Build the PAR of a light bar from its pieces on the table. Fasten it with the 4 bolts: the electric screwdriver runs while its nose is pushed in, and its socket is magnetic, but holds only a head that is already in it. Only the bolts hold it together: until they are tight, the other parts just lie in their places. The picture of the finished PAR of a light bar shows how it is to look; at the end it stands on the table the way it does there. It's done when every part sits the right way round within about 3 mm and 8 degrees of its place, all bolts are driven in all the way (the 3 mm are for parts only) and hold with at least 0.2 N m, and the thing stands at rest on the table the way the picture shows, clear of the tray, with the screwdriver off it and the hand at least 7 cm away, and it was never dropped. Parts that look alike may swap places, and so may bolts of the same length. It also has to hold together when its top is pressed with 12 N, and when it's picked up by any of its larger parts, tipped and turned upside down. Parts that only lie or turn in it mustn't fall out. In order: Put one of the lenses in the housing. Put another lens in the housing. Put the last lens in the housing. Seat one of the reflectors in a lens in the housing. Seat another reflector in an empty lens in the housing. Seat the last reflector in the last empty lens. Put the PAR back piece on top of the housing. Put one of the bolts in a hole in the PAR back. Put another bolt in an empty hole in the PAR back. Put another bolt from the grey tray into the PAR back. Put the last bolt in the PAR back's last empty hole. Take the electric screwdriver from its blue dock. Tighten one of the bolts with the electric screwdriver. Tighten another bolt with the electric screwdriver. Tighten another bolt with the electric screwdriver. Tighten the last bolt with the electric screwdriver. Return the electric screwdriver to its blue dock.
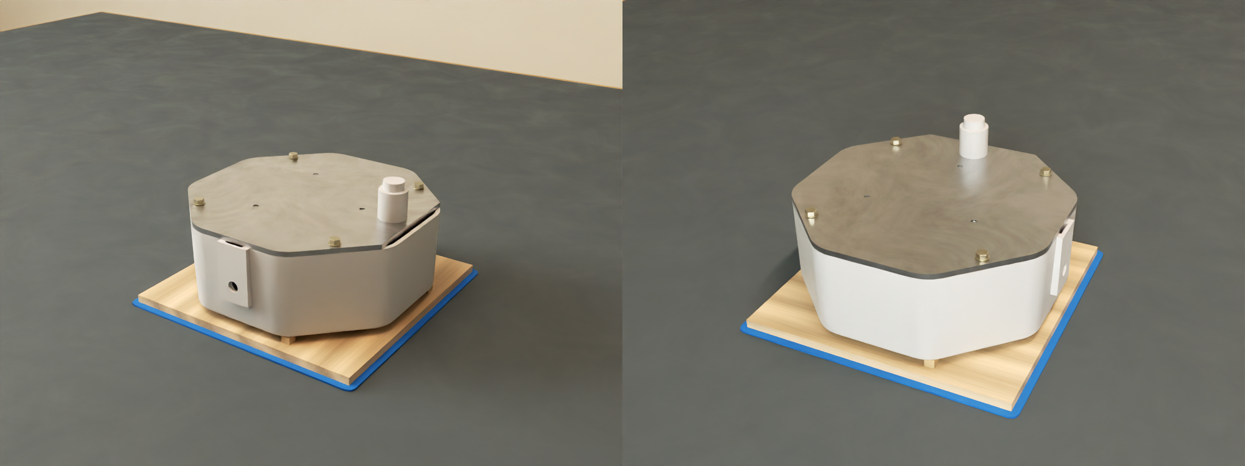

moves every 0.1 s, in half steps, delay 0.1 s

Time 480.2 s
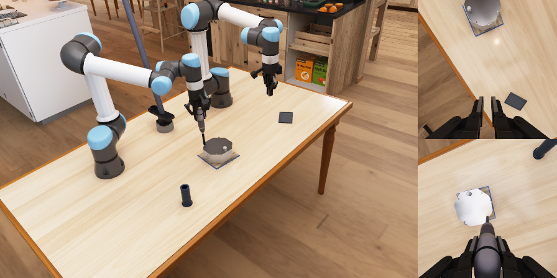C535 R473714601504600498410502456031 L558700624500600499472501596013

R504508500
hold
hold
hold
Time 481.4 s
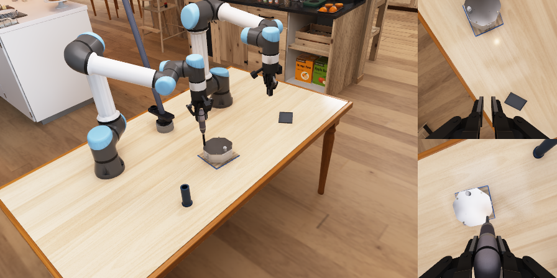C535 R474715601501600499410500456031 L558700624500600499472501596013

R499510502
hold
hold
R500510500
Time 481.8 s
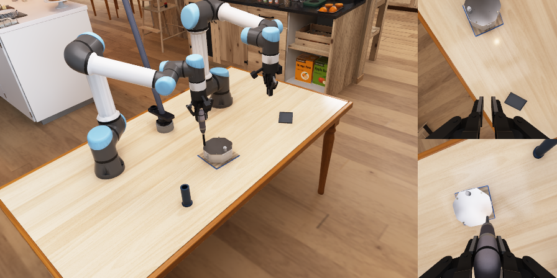C535 R474715601501600498410500456031 L558700624500600499472501596013

hold
hold
hold
R500510500
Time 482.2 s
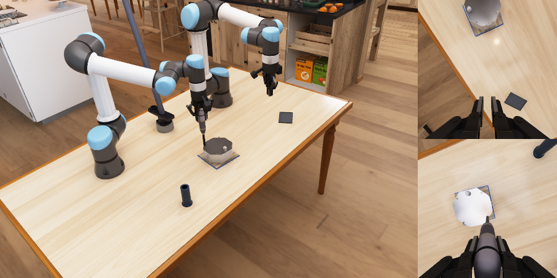C535 R474716601501600499410500456031 L558700624500600499472501596013

hold
hold
R499510502
hold
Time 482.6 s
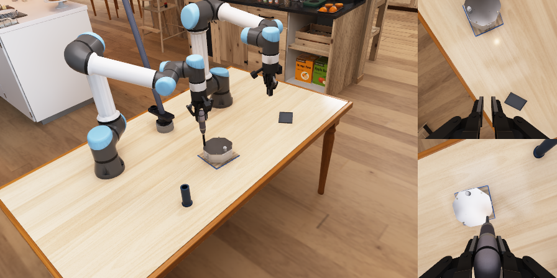C535 R474716601501600499410500456031 L558700624500600499472501596013

R500512500
R500510500
hold
hold
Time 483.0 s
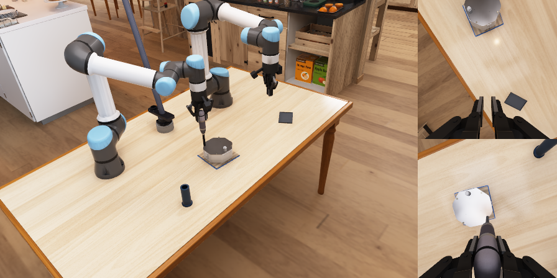C535 R474716601501600499410500456031 L558700624500600499472501596013

R500510500
R500512500
hold
hold
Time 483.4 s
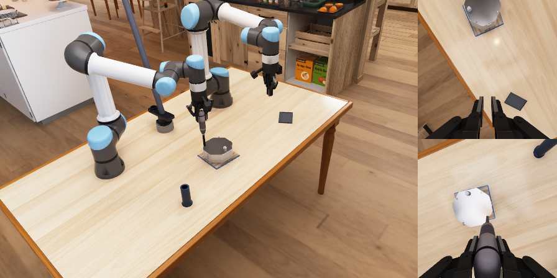C535 R474716601501600499410500456031 L558700624500600499472501596013

R499510502
hold
hold
hold
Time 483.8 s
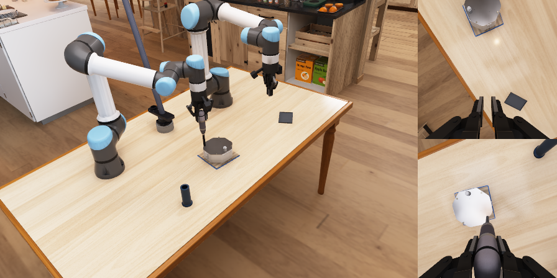C535 R474716601501600499410500456031 L558700624500600499472501596013

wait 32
R500508500
R500500500
R499490502
R501478503
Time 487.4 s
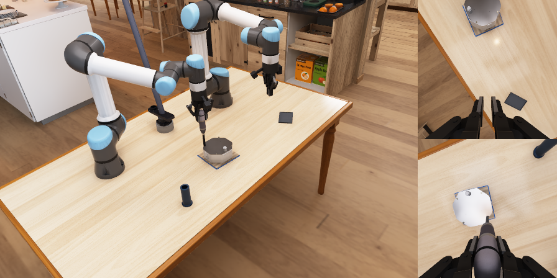C535 R474715601501600499410500456031 L558700624500600499472501596013

R507468507498500499500
R523464524496500500500
R538470545492500502500
R552480560489498503500
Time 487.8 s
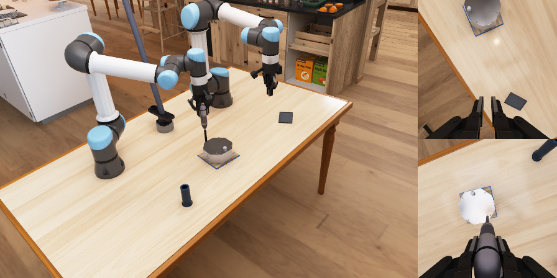C535 R479708606501600495410499457031 L558700624500600499472501596013

R558492566490498501500
R552506560493500500500
R542516549493500500500
R530520535494500499500
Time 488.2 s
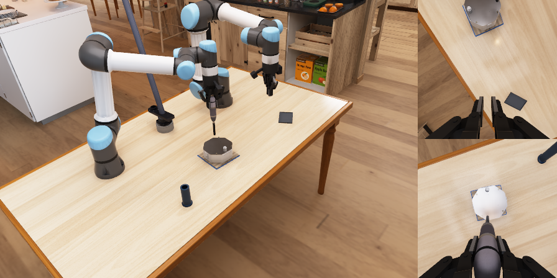C535 R489708618500599488410495456031 L558700624500600499472501596013

R520520521496500500500
R510512511
hold
hold
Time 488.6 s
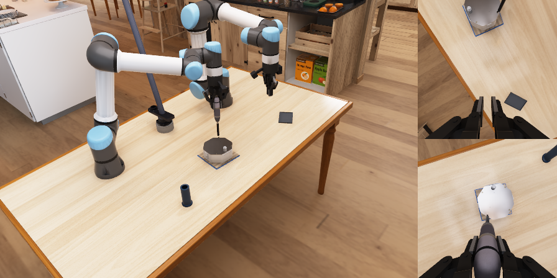C535 R493712622500599486410493456031 L558700624500600499472501596013

hold
R500498500
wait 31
R501500498
R500502496
R500506496
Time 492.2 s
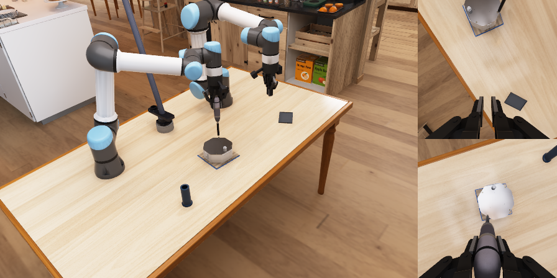C535 R493712622500599486410494456031 L558700624500600499472501596013

R501506498
R500506500
R500506500
R500504500
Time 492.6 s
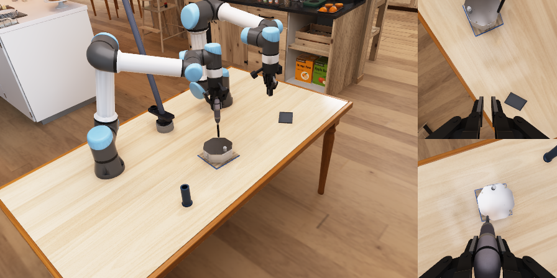C535 R493714621500599486410494456031 L558700624500600499472501596013

R499504497
R500504496
R500504496
R499504495
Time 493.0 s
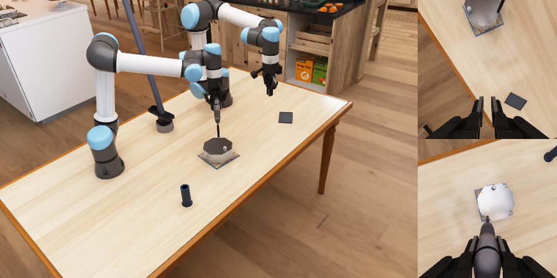C535 R493714621500599486410494456031 L558700624500600499472501596013

R498504496
R499504495
R500504493502500501500
R497502489506500501500
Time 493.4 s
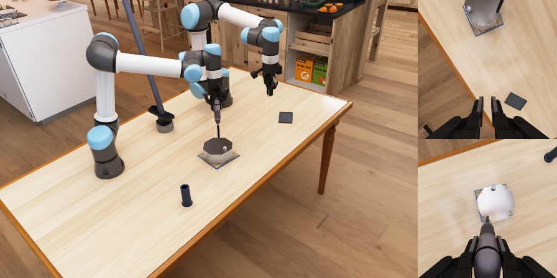C535 R493714620500599487410494456031 L558700624500600499472501596013

R496502484510500499500
R496502479513500498500
R498504480512500500500
R498504487507500500500
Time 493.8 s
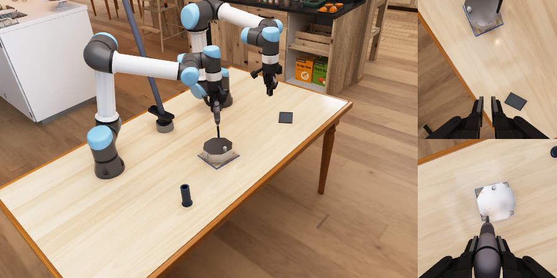C535 R493714617501600495410499456031 L558700624500600499472501596013

R499504495503500499500
hold
hold
hold
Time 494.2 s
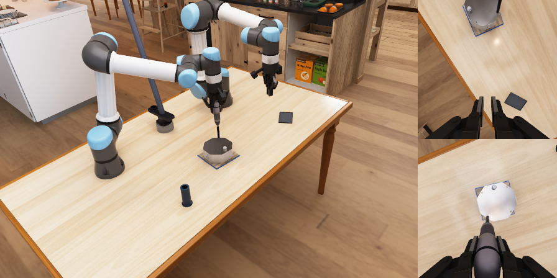C535 R492714615501600499410501456031 L558700624500600499472501596013

hold
R500506500
R500508500
R500510500
hold
R500508500
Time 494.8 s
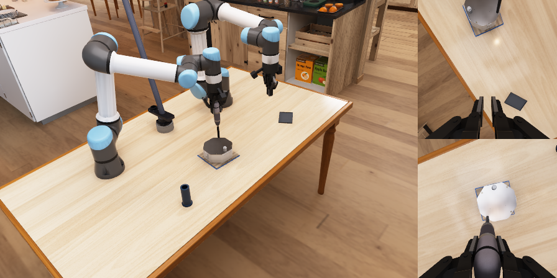C535 R492715615501600499410501456031 L558700624500600499472501596013

hold
R500510500
hold
hold
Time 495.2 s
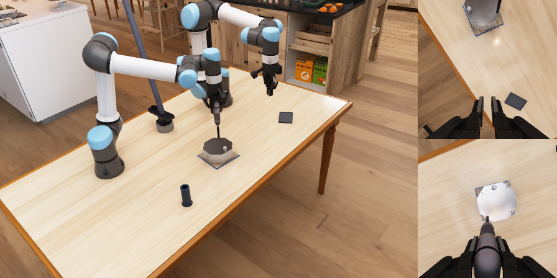C535 R492715615501600499410501456031 L558700624500600499472501596013

R500508500
R500510500
hold
hold
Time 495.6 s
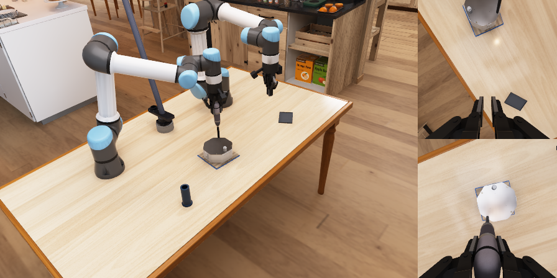C535 R492715615501600499410501456031 L558700624500600499472501596013

R498510499
R500510500
R500510500
hold
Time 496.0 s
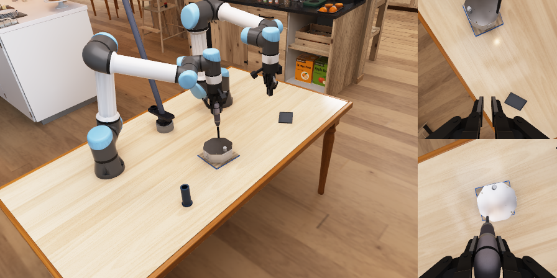C535 R493716615501600499410500456031 L558700624500600499472501596013

hold
R500510500
hold
hold
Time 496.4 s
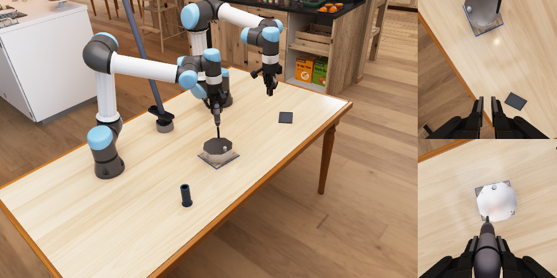C535 R492716615501600499410501456031 L558700624500600499472501596013

hold
R498512499
hold
R500510500
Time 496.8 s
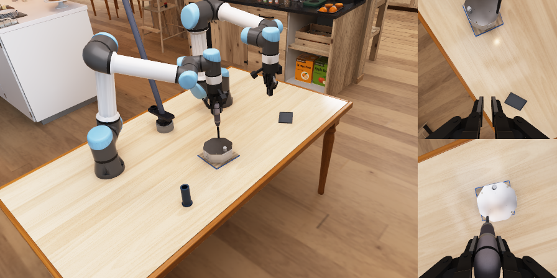C535 R492716615501600499410501456031 L558700624500600499472501596013

hold
hold
hold
hold
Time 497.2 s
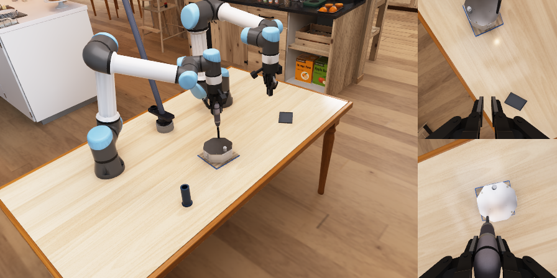C535 R492716615501600499410501456031 L558700624500600499472501596013

R500510500
hold
hold
hold
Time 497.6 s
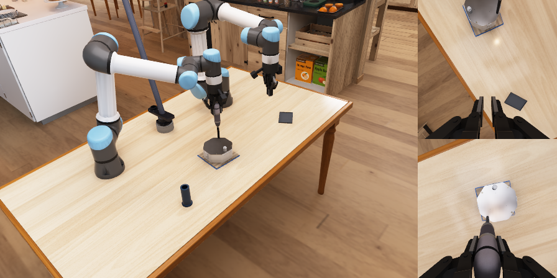C535 R492716615501600499411501455031 L558700624500600499472501596013

hold
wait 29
R500508500
R500498500
R498484499
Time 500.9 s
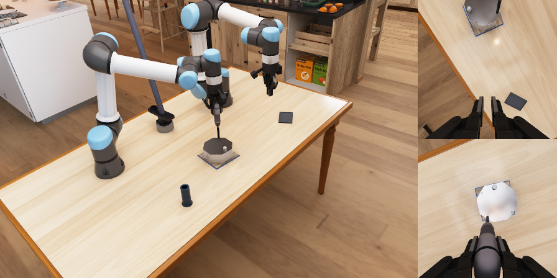C535 R493715615501600499410501456031 L558700624500600499472501596013

R497474489500500500500
R497462475502500501500
R493464446507500500500
R489474418510500499500
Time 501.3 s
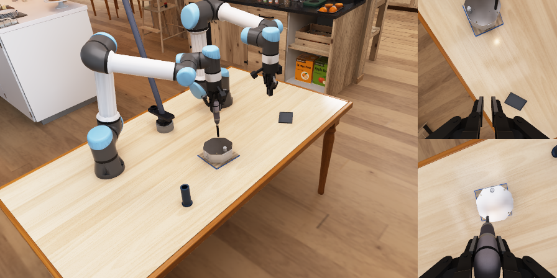C535 R492710611501600500410501456031 L558700624500600499472501596013

R487486406510500499500
R488494401507500500500
R487506406507500500500
R489514411509500501500
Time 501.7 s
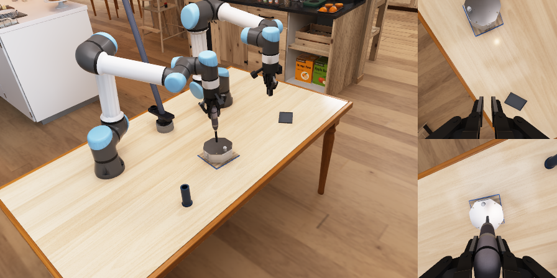C535 R489708588502600509410506456031 L558700624500600499472501596013

R493516435
R497518456503500499500
R499512478
hold
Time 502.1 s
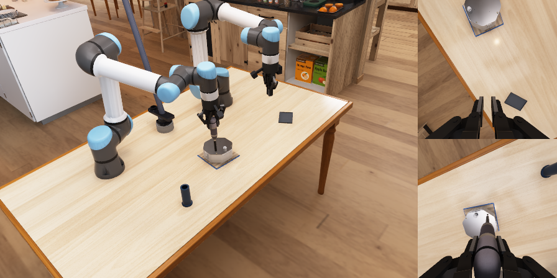C535 R488712577502599513411508456031 L558700624500600499472501596013

hold
hold
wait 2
R500498500502500501500
hold
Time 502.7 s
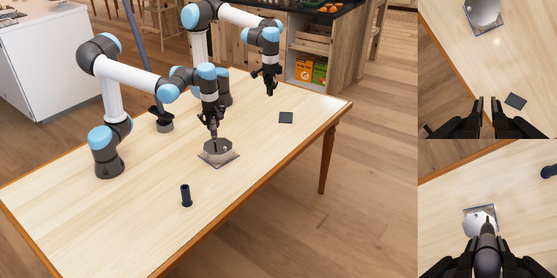C535 R488712577502599512411508456031 L558700624500600499472501596013

hold
hold
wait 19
R501502498
R503506495
